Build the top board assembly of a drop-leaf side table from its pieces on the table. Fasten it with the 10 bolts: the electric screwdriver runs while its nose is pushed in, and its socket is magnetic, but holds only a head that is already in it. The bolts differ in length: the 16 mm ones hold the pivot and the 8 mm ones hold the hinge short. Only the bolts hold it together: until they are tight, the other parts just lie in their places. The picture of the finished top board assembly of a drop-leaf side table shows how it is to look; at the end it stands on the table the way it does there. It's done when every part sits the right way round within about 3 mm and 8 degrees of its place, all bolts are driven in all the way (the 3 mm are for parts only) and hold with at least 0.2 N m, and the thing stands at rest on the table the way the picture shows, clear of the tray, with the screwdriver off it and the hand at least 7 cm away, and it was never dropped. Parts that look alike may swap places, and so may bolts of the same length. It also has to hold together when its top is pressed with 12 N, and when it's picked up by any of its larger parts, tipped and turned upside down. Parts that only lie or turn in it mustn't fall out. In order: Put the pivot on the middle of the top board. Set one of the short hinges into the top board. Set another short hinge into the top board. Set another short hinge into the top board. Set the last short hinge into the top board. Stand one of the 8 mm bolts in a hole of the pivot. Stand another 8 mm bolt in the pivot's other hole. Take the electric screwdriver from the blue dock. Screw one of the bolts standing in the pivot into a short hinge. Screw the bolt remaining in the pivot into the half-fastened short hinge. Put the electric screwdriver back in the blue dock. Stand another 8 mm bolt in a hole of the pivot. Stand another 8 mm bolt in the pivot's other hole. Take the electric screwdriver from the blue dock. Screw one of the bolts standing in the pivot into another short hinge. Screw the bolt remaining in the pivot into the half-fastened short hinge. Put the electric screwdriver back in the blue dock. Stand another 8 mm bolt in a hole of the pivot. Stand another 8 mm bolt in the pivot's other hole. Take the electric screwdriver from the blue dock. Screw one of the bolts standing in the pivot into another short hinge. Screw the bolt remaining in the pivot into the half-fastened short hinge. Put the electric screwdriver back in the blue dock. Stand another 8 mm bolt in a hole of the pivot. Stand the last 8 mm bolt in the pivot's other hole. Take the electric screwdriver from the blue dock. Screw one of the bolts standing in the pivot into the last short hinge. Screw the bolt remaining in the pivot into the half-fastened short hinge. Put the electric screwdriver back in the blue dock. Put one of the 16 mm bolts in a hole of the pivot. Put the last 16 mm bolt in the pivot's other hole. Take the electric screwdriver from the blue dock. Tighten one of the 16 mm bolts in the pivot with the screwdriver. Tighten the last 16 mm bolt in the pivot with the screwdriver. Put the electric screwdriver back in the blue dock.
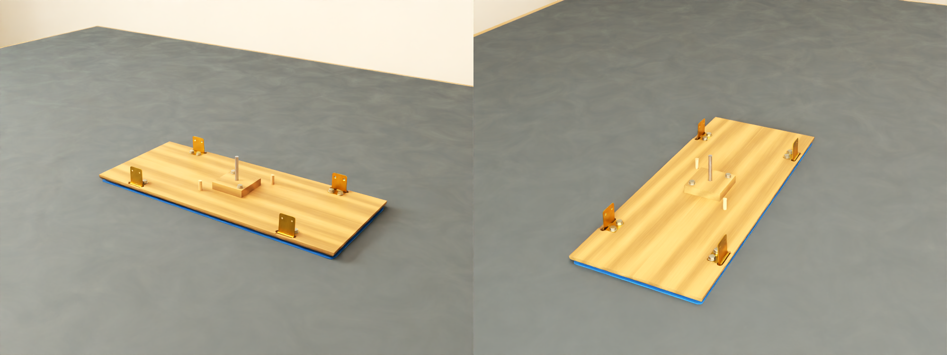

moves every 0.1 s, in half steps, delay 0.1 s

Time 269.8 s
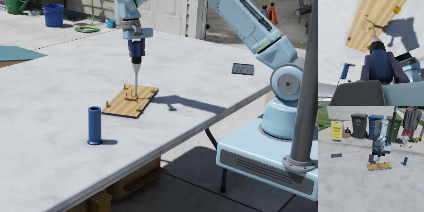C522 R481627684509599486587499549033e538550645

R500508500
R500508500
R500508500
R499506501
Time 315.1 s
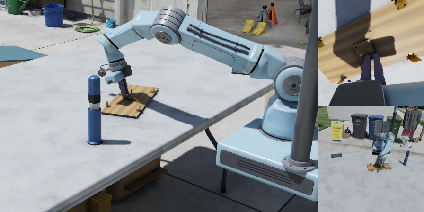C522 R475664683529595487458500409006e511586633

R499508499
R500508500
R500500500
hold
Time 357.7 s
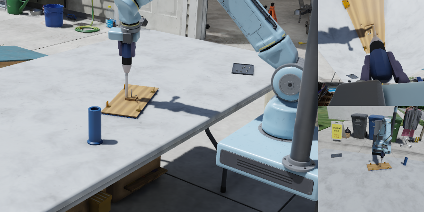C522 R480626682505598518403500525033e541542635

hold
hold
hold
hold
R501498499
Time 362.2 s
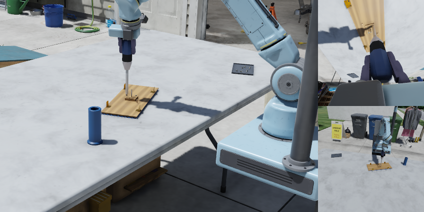C522 R480623681505598518403500525033e544541637

R500470500
R505452506
R526456525500504500500
R547472547500510500500
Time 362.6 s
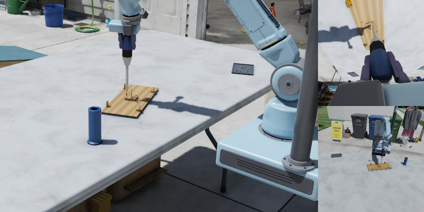C522 R480617682505598518403500525033e546539637

R561486558499514501500
R564496556499514501500
R559502554500514500500
R547504547500512500500
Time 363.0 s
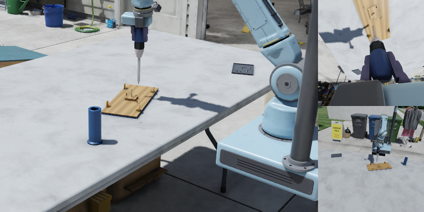C522 R492614693506598517406500534033e552536641

R537512539500510500500
R529520531499506501500
R517524515499504501500
R510522507
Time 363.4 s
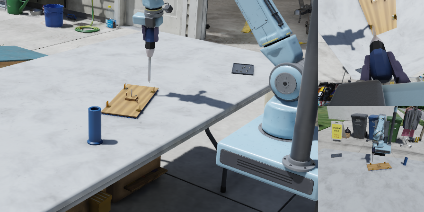C522 R501618702507599515409500541033e555537645

R504512502
hold
hold
hold
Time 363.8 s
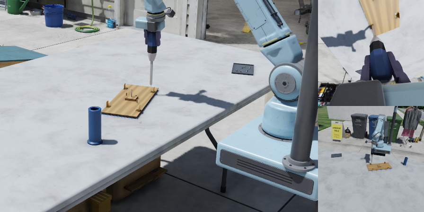C522 R502620703507599515409500542033e554537646

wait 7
R500502500
R501506501
R503510503
R504510504
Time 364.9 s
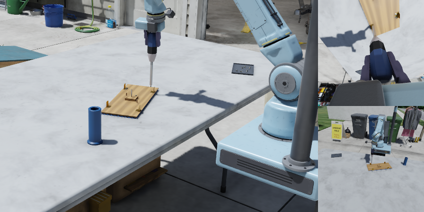C522 R502622703507599515409500542033e554537646

R504508504
R504508502
R503508500
R500508500
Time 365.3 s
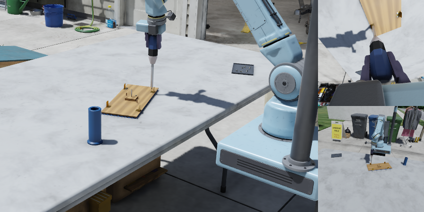C522 R503624704507599515409500542033e554538647

R500506500
R501506499
R501504501501500501500
R501504501
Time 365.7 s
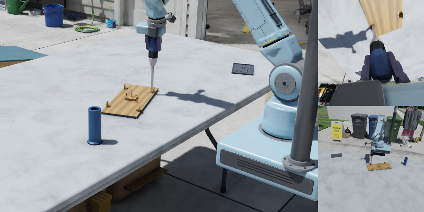C522 R503626704507599516409500541033e554538647

R500502500
hold
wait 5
R499500499
R499502499
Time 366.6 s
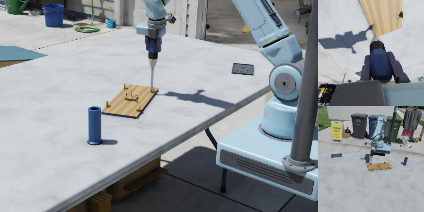C522 R503627704507599516409499542033e553538648

R499504499
R499506499
hold
R501502499
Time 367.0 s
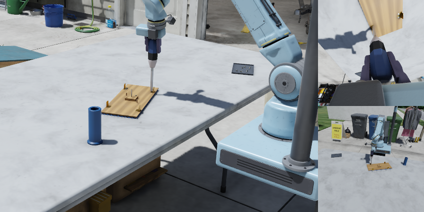C522 R503628704507599516409499542033e553539648

hold
hold
R500500500
hold
hold
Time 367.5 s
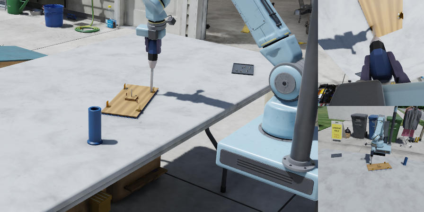C522 R503628704506599516409499542033e553539648

R499500499
hold
R501500499
R503500500
hold
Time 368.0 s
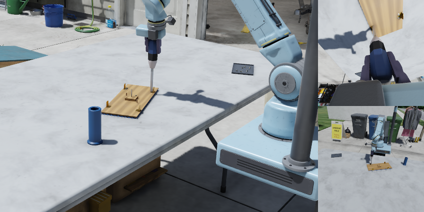C522 R503628703506598516409499542033e553539647

R500498503
hold
R499500501
hold
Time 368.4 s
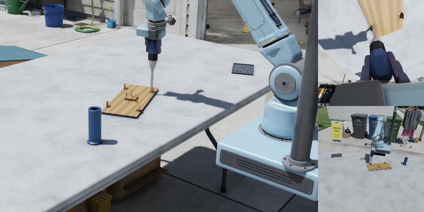C522 R503628704507599515409500542033e553539648

R497500500
hold
R499500499
hold
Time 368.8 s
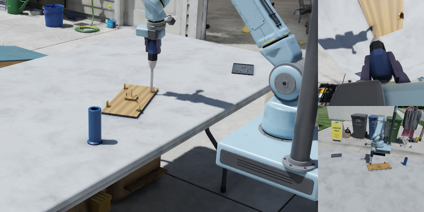C522 R503628704507598516409500542033e553539648

hold
R501500501
hold
hold
